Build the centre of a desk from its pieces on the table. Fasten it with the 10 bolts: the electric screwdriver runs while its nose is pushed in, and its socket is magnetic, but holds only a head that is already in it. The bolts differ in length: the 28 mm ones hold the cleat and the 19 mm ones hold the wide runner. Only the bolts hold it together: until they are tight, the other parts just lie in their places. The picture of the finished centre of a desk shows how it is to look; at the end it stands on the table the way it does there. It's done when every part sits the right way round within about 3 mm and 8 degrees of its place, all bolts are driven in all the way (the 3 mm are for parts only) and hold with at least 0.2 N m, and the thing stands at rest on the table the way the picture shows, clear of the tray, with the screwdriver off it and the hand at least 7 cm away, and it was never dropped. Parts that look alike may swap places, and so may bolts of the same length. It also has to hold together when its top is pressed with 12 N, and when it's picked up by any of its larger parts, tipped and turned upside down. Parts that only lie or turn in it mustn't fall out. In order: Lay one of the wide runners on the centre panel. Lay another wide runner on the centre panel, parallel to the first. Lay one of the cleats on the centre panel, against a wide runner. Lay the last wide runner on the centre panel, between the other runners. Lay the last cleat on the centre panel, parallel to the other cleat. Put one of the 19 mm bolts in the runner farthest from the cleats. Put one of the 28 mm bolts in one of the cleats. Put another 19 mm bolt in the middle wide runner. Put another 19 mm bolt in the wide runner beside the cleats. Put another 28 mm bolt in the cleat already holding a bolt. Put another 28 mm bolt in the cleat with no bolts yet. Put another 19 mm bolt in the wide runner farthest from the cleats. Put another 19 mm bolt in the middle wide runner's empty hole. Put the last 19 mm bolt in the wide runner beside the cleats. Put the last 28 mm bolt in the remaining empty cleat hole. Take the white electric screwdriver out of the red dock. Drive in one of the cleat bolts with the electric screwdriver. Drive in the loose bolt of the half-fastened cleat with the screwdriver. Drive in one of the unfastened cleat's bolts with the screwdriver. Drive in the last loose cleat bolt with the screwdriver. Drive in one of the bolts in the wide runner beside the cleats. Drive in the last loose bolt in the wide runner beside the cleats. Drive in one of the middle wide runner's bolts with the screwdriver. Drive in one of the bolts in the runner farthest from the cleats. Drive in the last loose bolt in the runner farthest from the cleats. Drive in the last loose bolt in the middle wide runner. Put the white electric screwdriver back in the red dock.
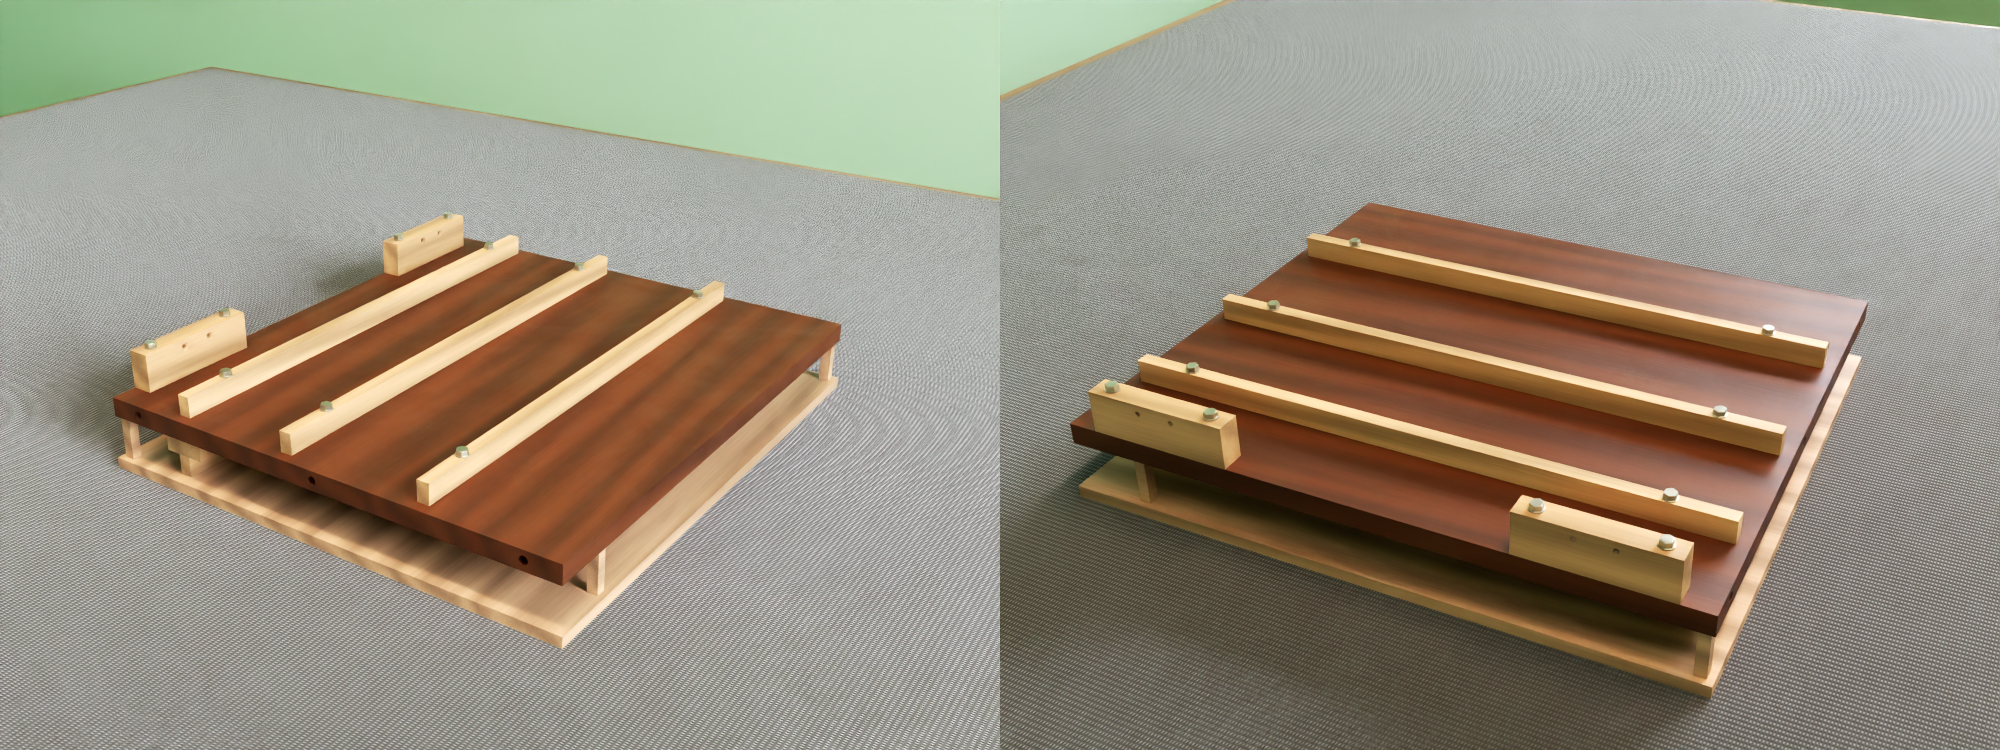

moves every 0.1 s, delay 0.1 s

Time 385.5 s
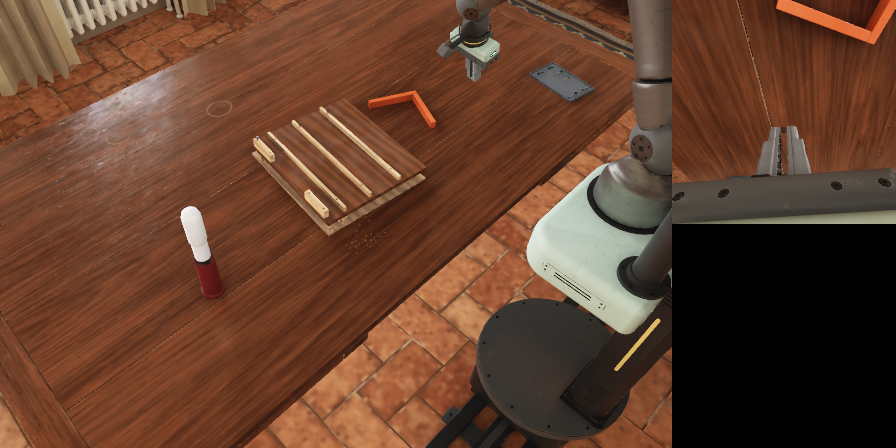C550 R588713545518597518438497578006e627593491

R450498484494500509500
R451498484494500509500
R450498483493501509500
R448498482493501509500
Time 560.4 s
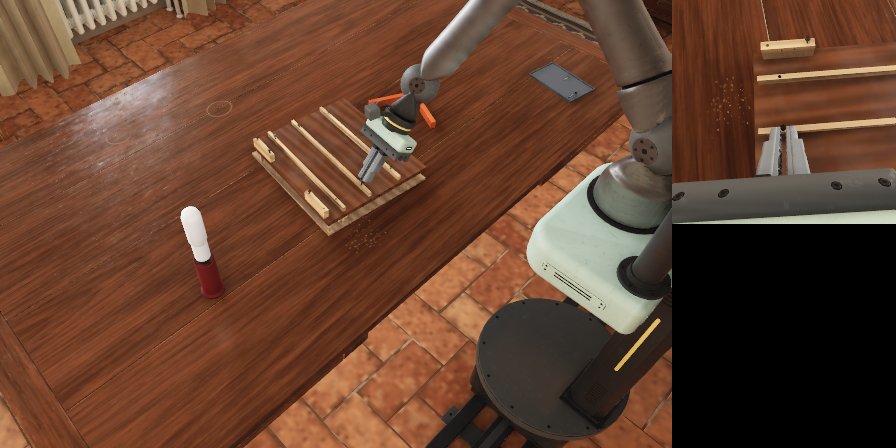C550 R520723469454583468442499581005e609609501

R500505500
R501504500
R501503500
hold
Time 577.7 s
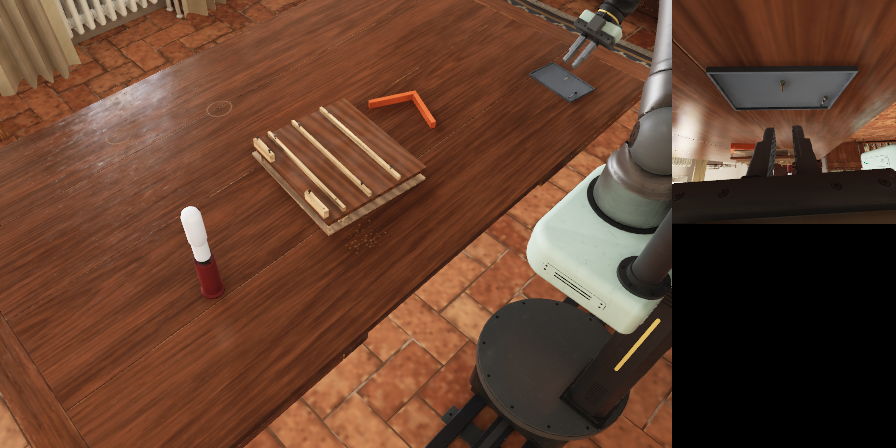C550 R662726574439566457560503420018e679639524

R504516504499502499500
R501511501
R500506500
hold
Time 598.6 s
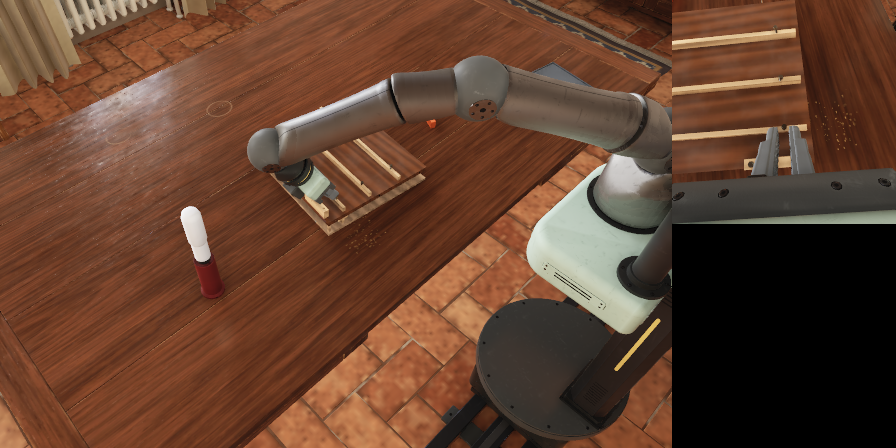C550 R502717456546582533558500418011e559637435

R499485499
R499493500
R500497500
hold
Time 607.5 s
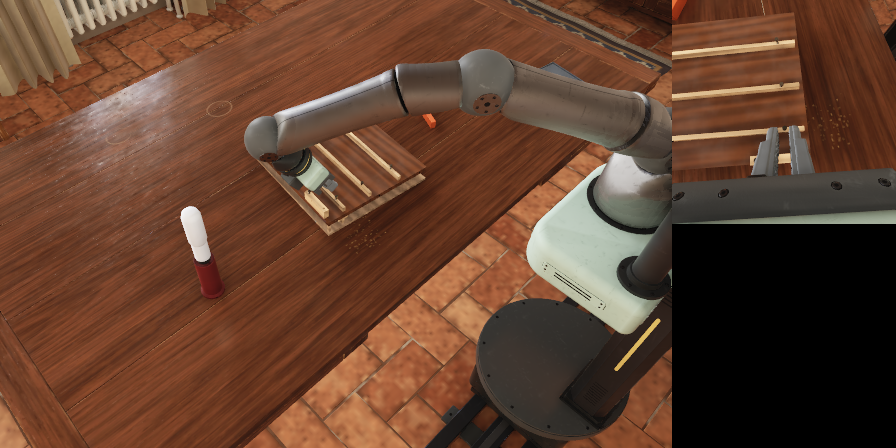C550 R502712456546583533558500418011e561633435

R526497518496500506500
R533495522495500508500
R537494525494500509500
R540496526493500509500
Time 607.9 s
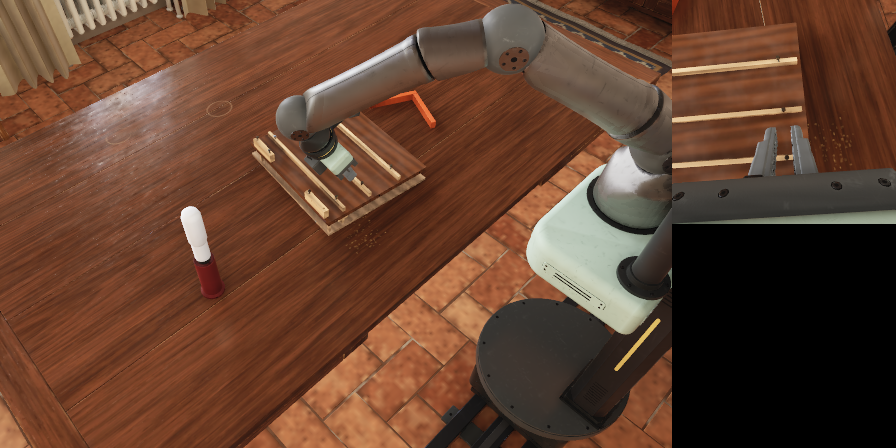C550 R513711463538588528558501418015e570616440

R541500525493500509503
R541502524493500509500
R540502525494500508497
R540502526494501508500
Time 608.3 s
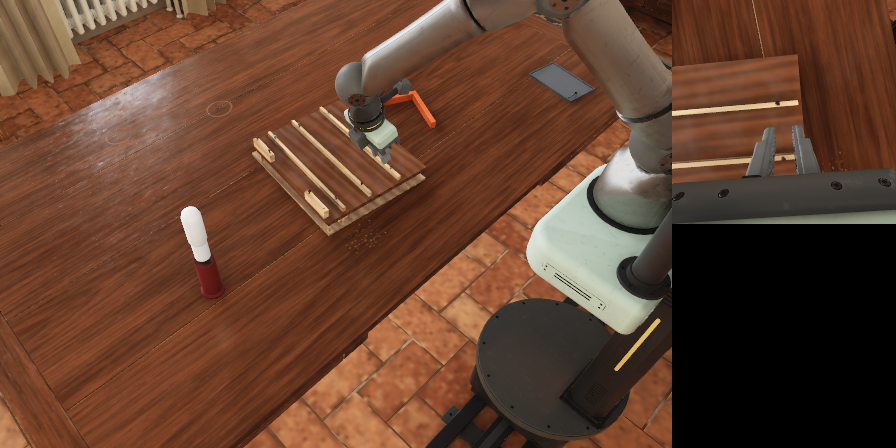C550 R531710475524595518558501418018e586598448

R540502525493501509500
R541502525493500509500
R541501525494500509500
R541501526494500509500
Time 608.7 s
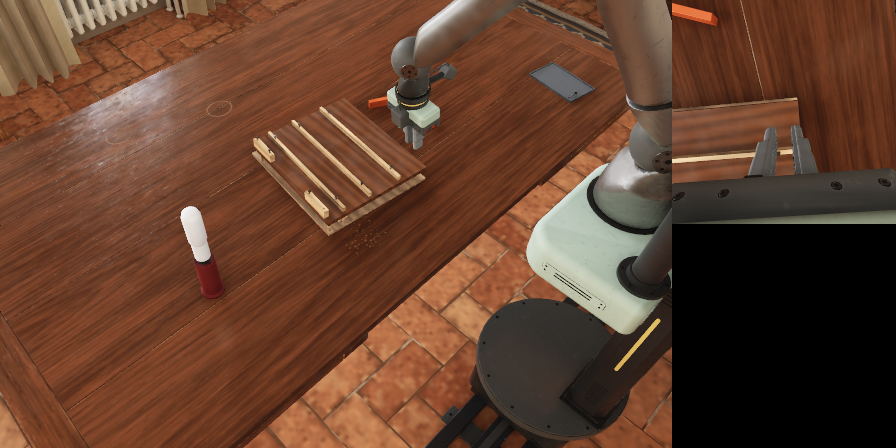C550 R550711486511599509557501418016e601588455

R541502526493500509500
R541502526493500509500
R540501526493500509504
R540501525493500509500e532496523
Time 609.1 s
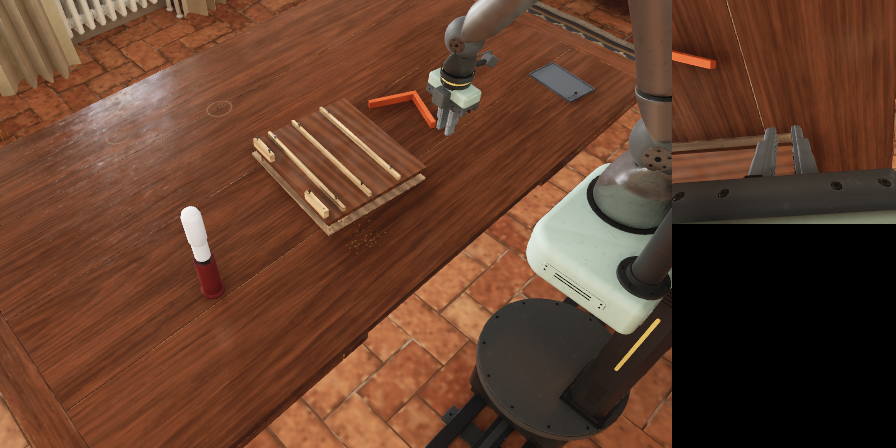C550 R568712497496600499557502418016e616583463

R540502525494500509497
R541503526494500509500
R541503527493500509500
R541502528493500509500
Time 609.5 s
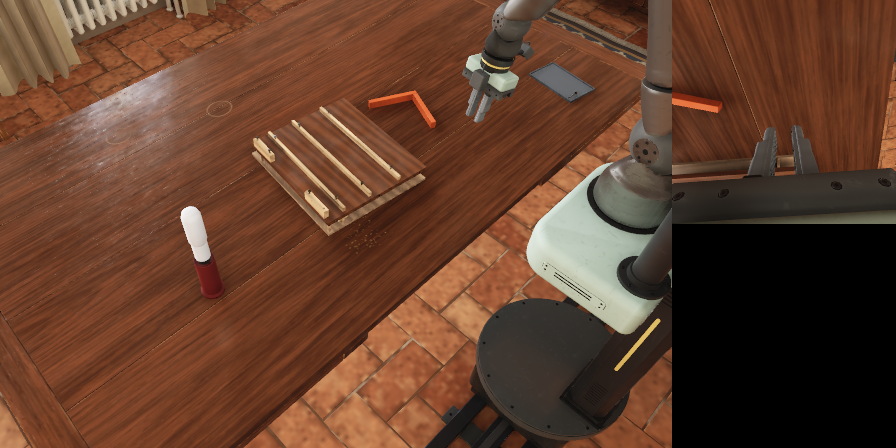C550 R586713508482598490556502417017e630582473

R540501528494500509500
R541501528494500509500
R542502528493500508505
R542502528493500508500
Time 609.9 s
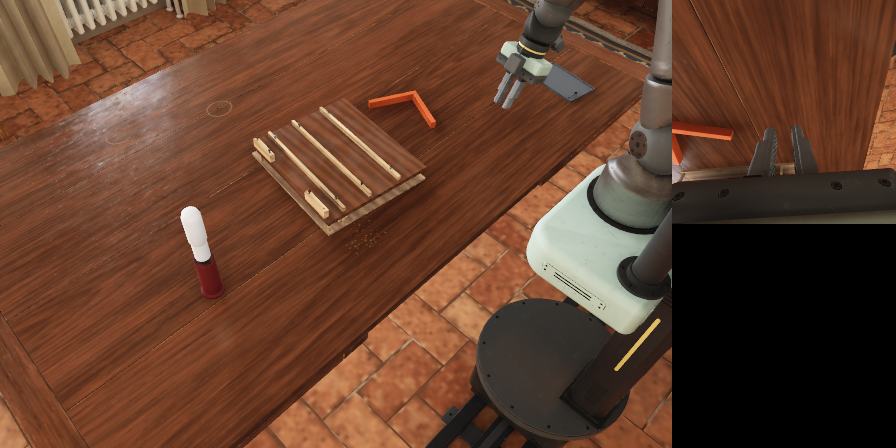C550 R605714520468593480556502417017e642585483

R540502527494500509497e530517527
R541502527494500509500
R543502527493500509500
R542502526493500509500
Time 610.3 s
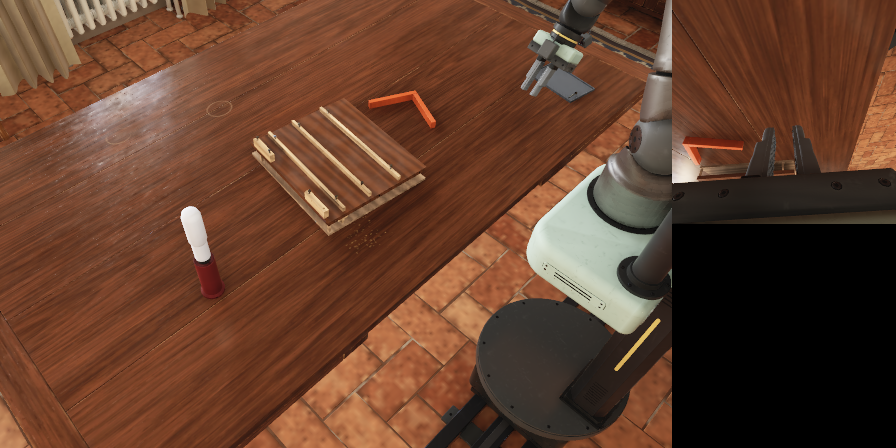C550 R624714532456585472556501417019e655592495

R542502525494500509500
R539503525494500509500
R538506526493500509500
R537511526494500508500
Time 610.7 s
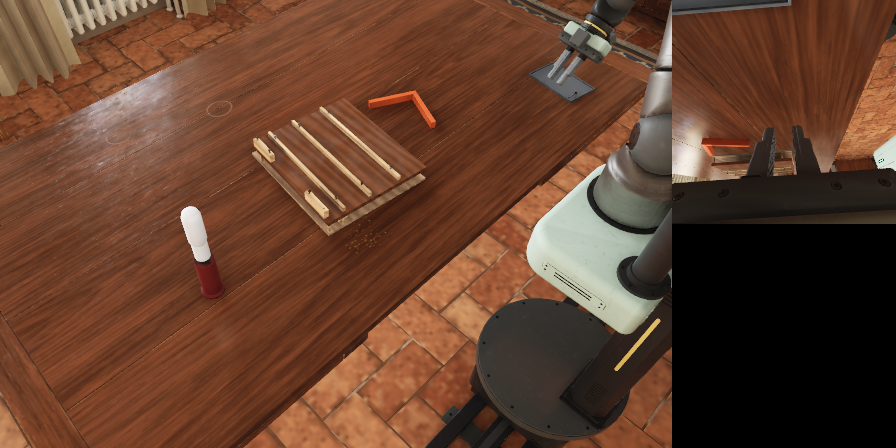C550 R642715544444575464556501417019e668604505

R535517524494500508500
R530521521495500507500
R524524518496500506500
R517523512497500504500
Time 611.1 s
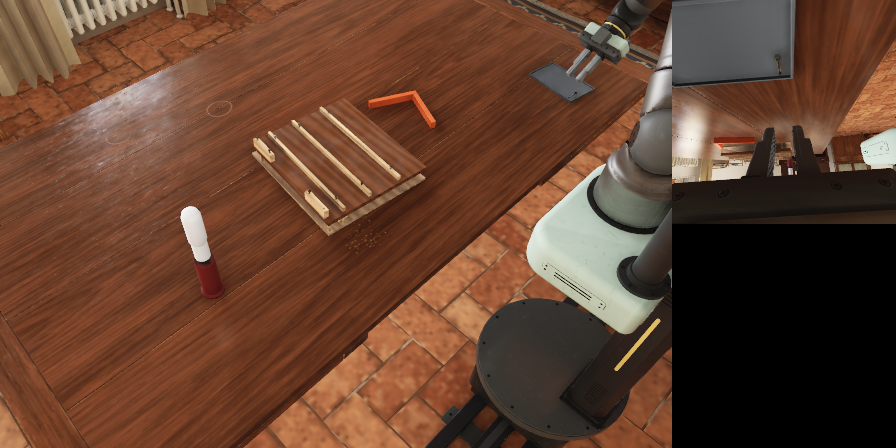C550 R659723555435563457556500417019e681627518

R510521508498501502500
R504516504
R501512501
R500507500
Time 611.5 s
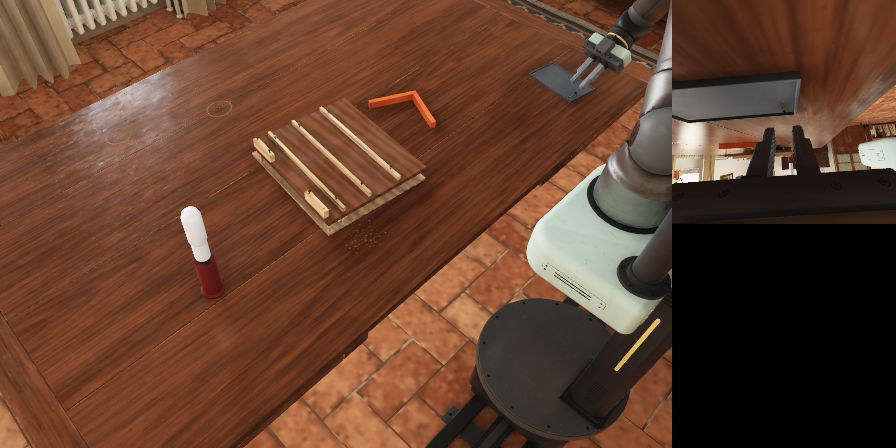C550 R663731558433559455555500417019e683636521

hold
hold
hold
hold
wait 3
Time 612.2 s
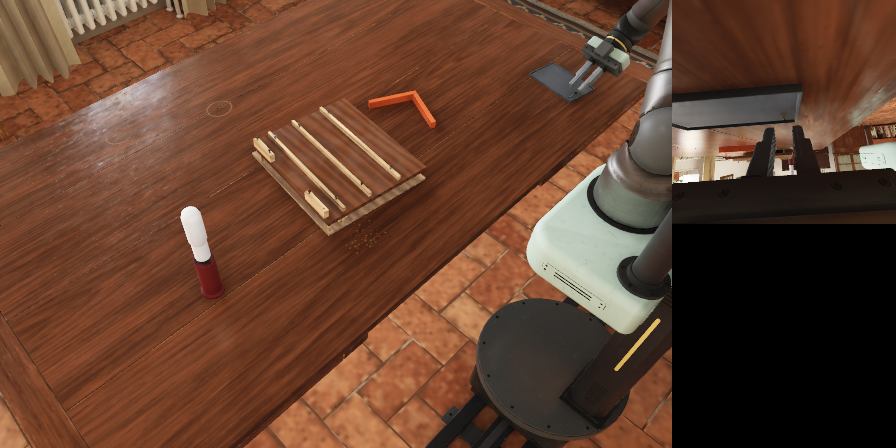C550 R663733558433560456555500417019e683636521

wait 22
R500500500500500500491
R501503501
R502506501
R502506501
R502504501
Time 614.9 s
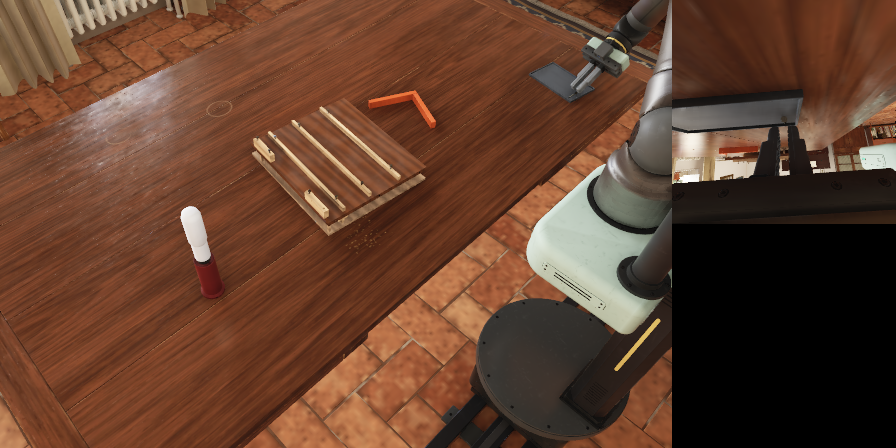C550 R664734558433560456555500417009e683638521

R501504500
hold
R500501500
R500501501
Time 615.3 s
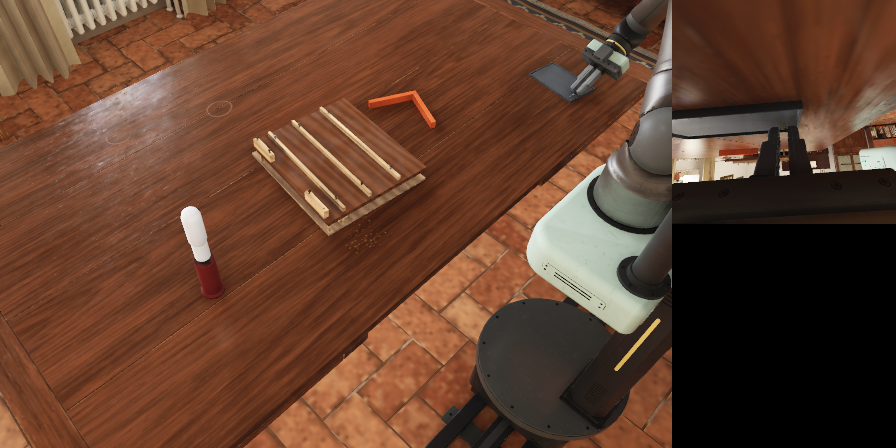C550 R664735559433560456555500417009e684639522

R499501502
R499502503
R499502502
R499502500
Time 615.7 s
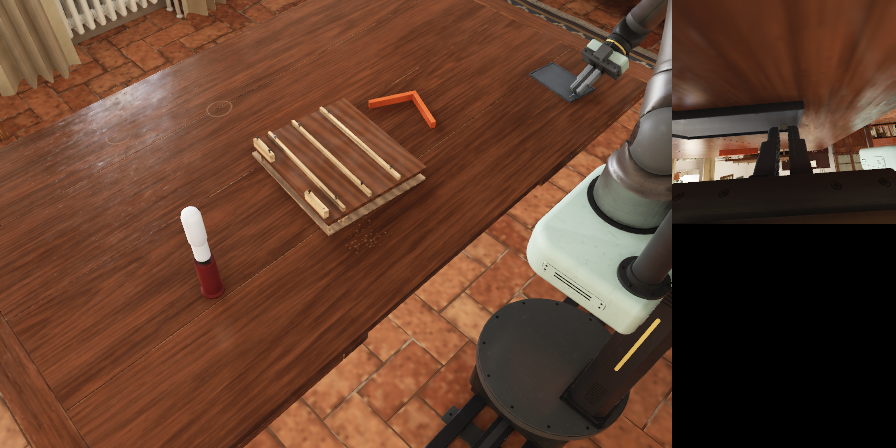C550 R664736559433559455555500417009e684640522

hold
R500501500
hold
R500501500500500500492
hold
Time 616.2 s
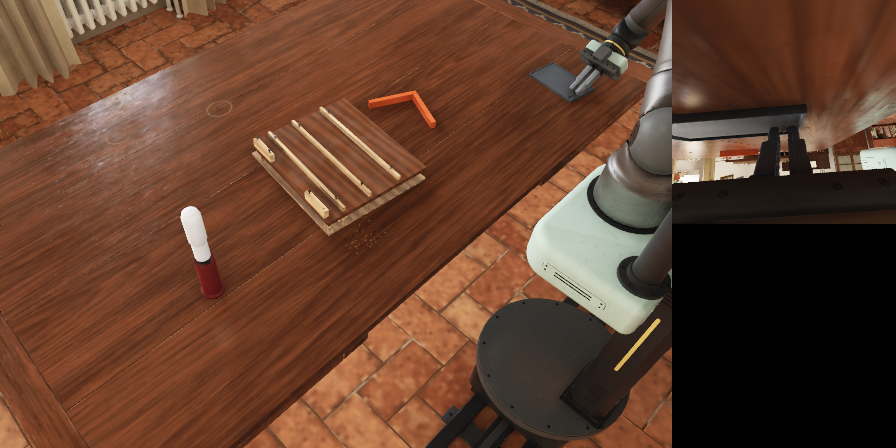C550 R664736559433559455555500417009e684640522

hold
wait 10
R500497500
R501492499
R500485499
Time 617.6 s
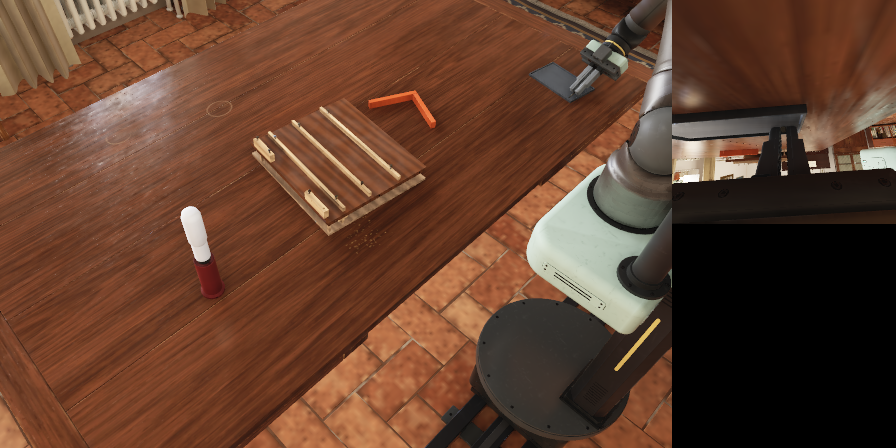C550 R664736559433559455555500417006e684640522

R500482500
R499485501
R500491500
R500496500
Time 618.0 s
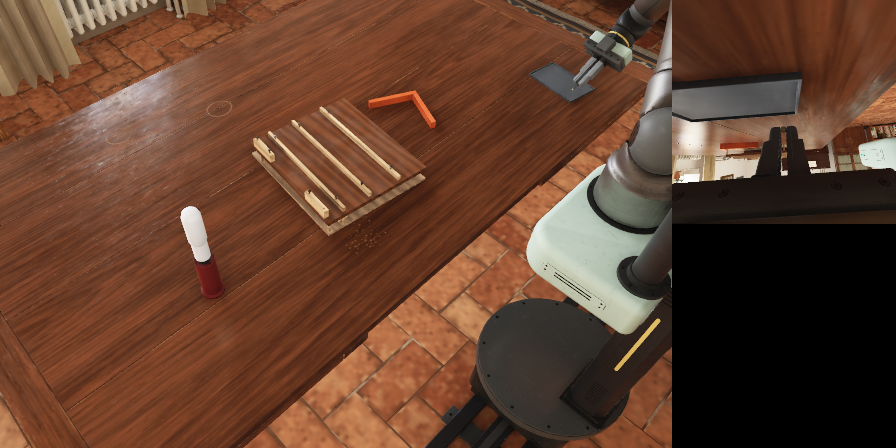C550 R664729559433560456555500417006e683634520

hold
R500500500
hold
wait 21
R496497498501500500500
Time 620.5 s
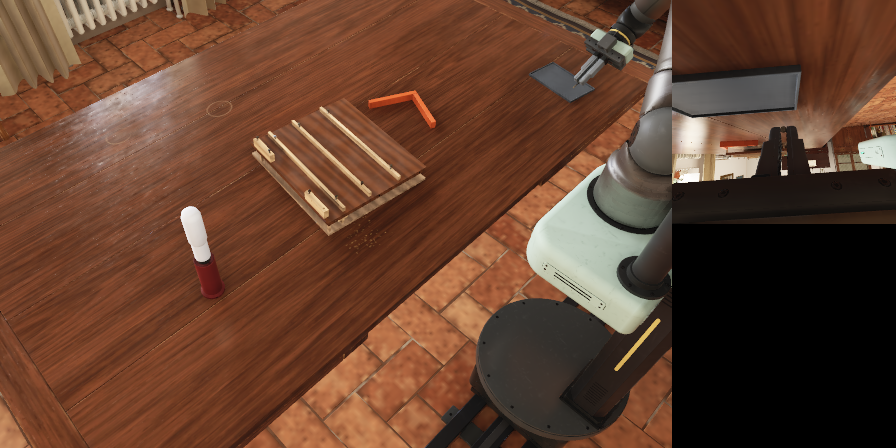C550 R664728559433560456555500417006e683634520

R490494494502500498500e498485494
R483489489503500496500
R477484484504500495500
R470481480505500494500
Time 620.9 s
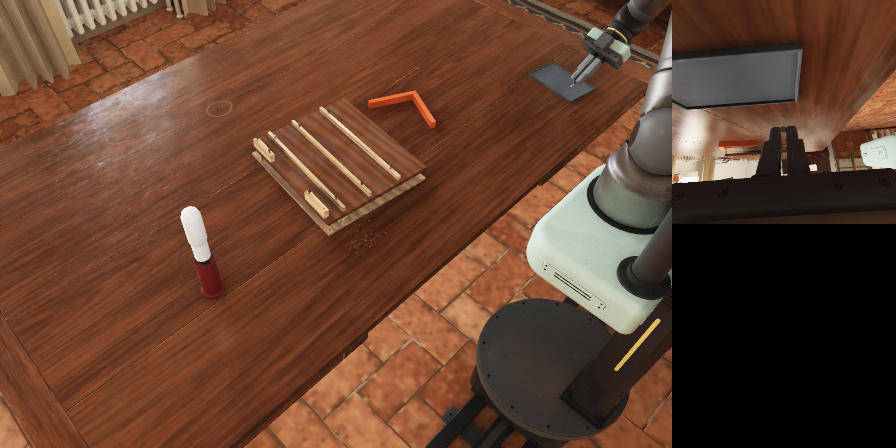C550 R660725556435563457555501417006e681627517

R466479476505500493500
R463481474505500493500
R461485474506500492500
R459490474506501492500
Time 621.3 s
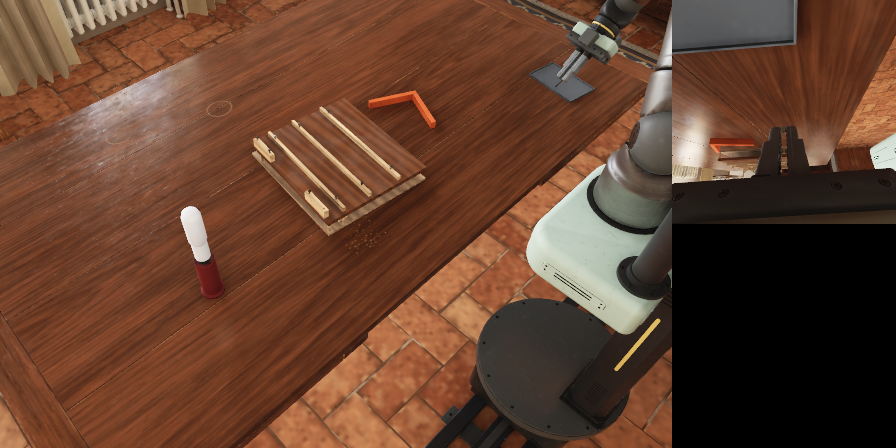C550 R645717546442572463555502417006e670608508

R457494473506501492500
R458497473507500492500
R459497472507500492500
R461498471506501492500
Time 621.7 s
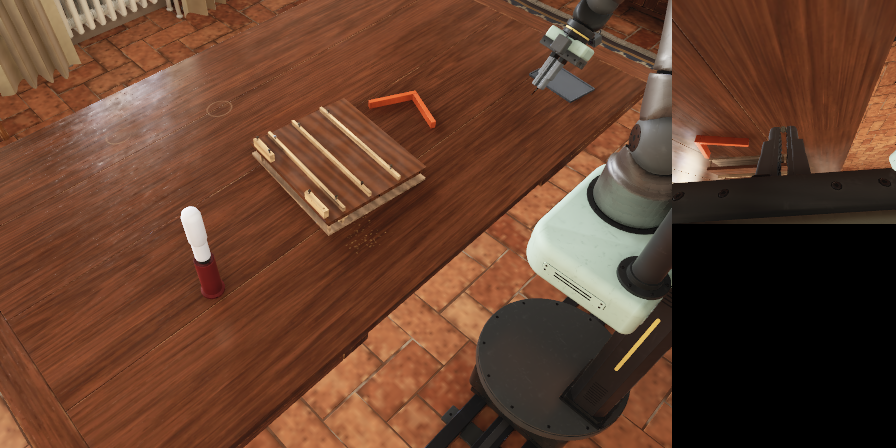C550 R625714535451582471555503416006e657594496

R461499471506501492500
R461497472507500492500
R460494471507500492500
R460495472507501492500
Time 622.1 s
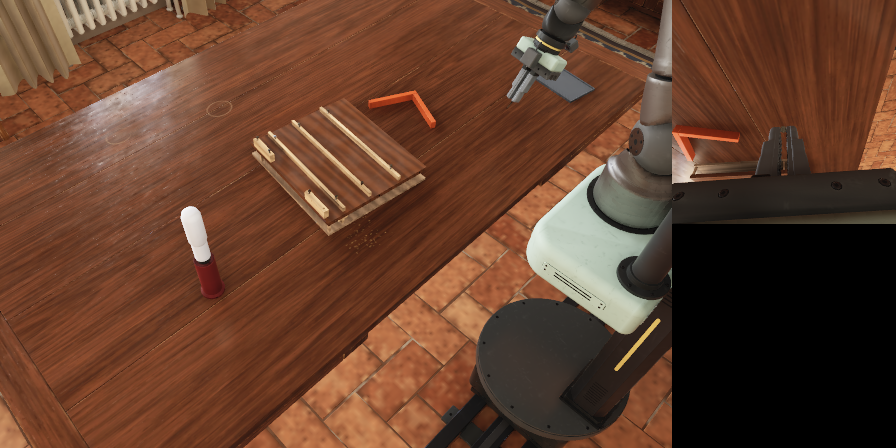C550 R605713520464591481555505416006e643584481

R460498472507501492500
R458499472506500492500
R457498473506500492500
R456497473507501492500
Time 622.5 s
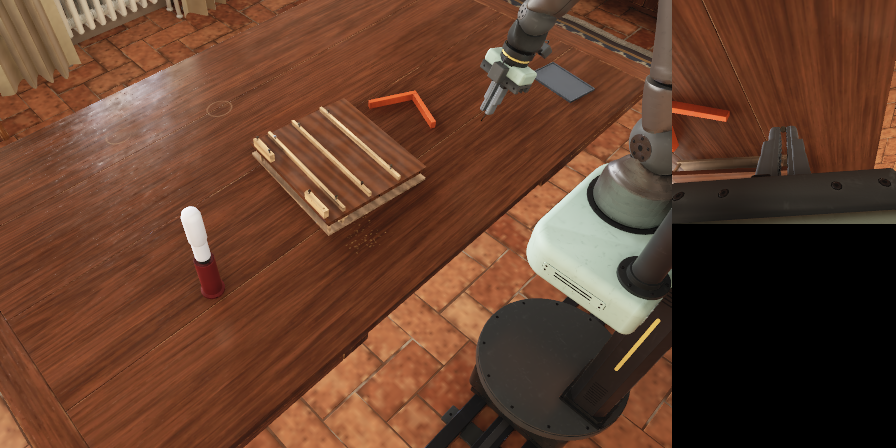C550 R589712510474596490555506416006e635581473

R457496473507501493500
R458495473507501493500
R460495474507501492500
R460496473506501492500
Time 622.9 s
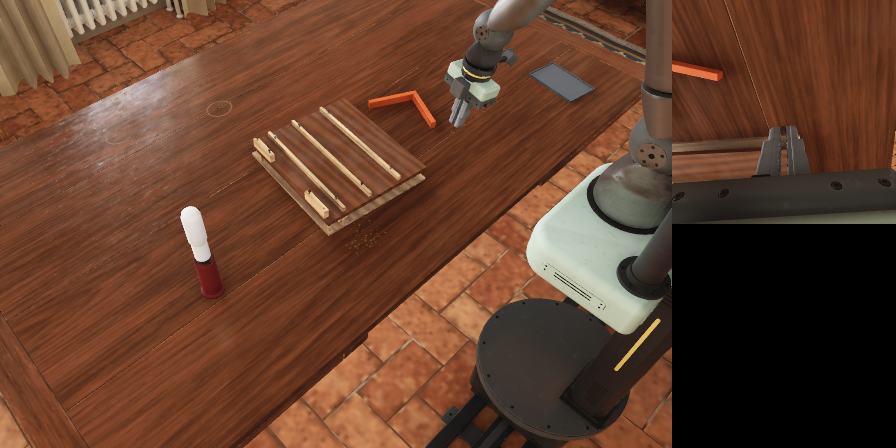C550 R568710496487599502555508417006e619581460

R460496473506501492500
R461497473507500492500e471509484
R461498472507500492500
R461498473507501492500
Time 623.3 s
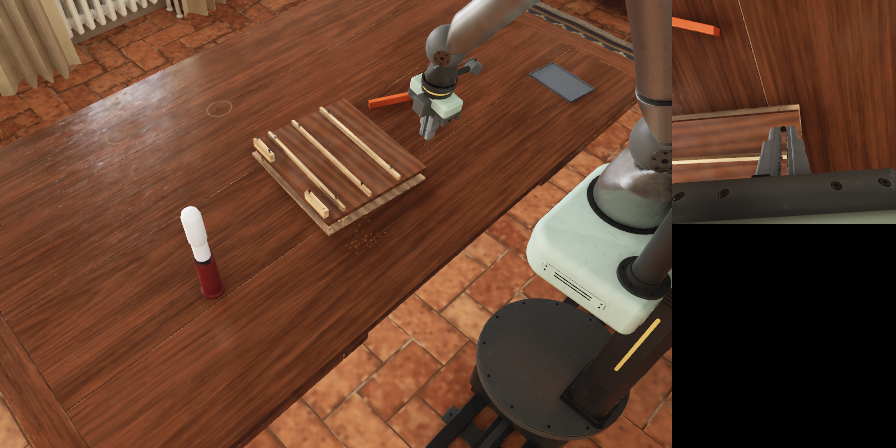C550 R550708484500599511555509417006e606585453

R460497472507501492500
R460496472507501492500
R461495472507501492500
R460495472507500492500
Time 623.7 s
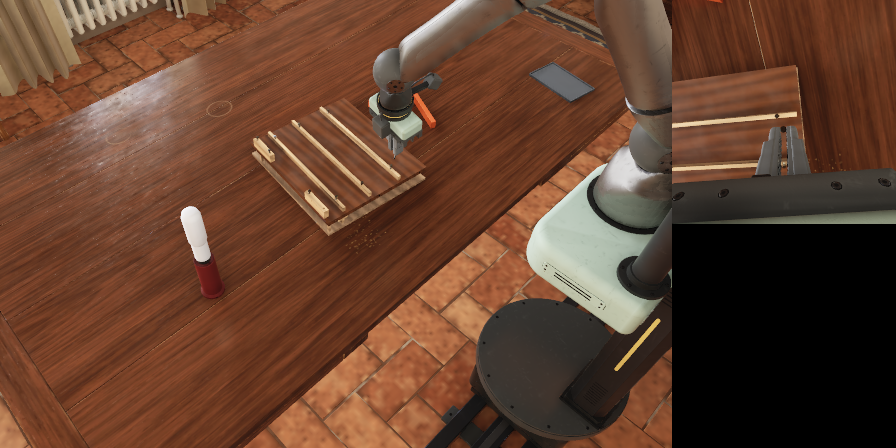C550 R532706472513597522555511417006e591594444

R458495471507500493500
R459497472507501493500
R462500474507501492500
R463504476506500492500
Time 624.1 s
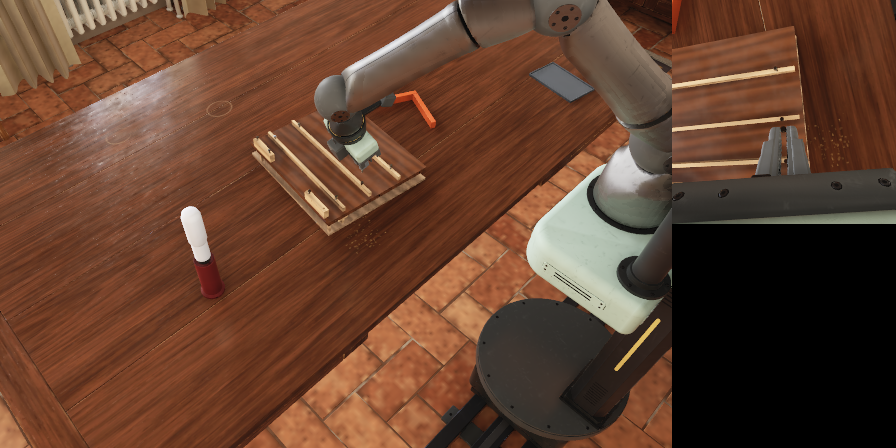C550 R515704461524592530556513418006e579604437

R463507477506500493500
R469511481505500494500
R478514486504500496500
R487516491502500498500
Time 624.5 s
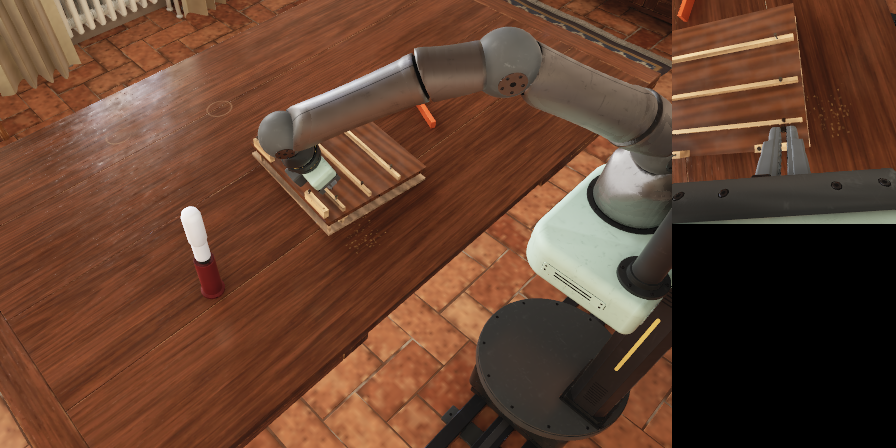C550 R500707451534586538557513419006e565625430

R493518495
R497517499500500500500
R500512500
R500506500
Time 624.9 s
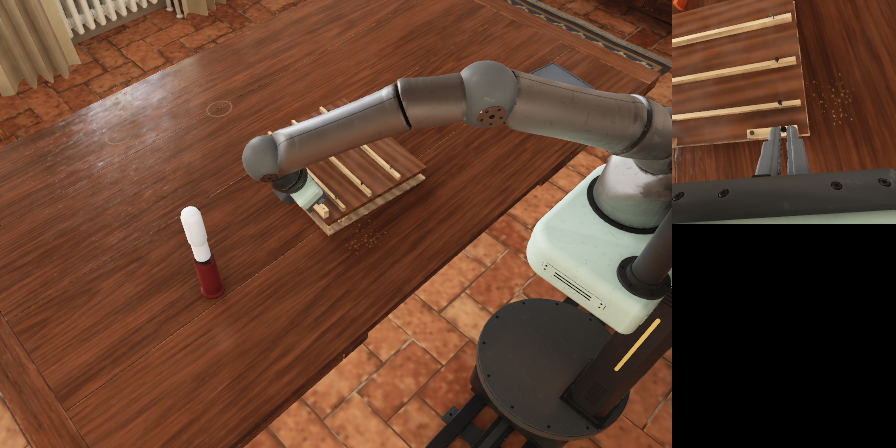C550 R496715449536584540557514419006e560636429

R500503501
R500502501
hold
hold
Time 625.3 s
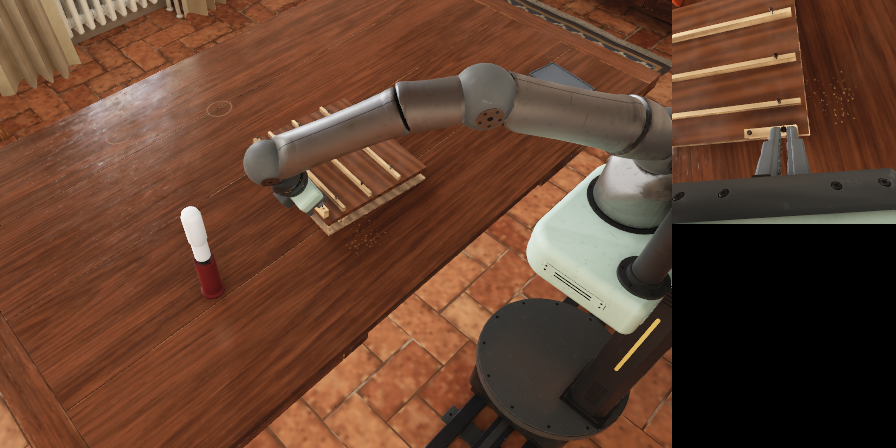C550 R496717449536584540557514419006e560636429

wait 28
R501501500
R502502500
hold
hold
